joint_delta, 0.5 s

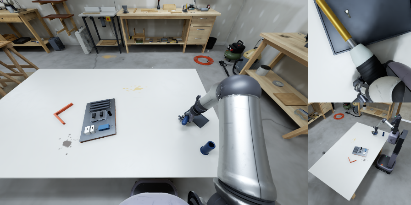R joints 119 10 -10 89 -137 39 -106, 523 -179 798, 37 76 -54, -39 -39 -83, 0, tips 14 55 98, 17 61 105, 4 32 102, -10 44 100. Torso joints 736. Base. Head 0 50. Camera 128 -1 1406, 65 0 -76, 0 -100 0

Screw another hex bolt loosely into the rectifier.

R503569536514530474436500t502512492i500493498m501495497r500501501 B500500500
